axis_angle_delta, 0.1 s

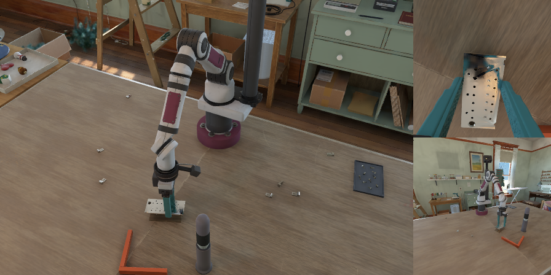R 417 33 813, 2 0 -100, 93 38 2, 53. Camera 989 458 1718, -66 -34 -67, -45 89 -1

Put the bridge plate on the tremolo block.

position: 0.0 0.0 -0.4; gripper: 4.3
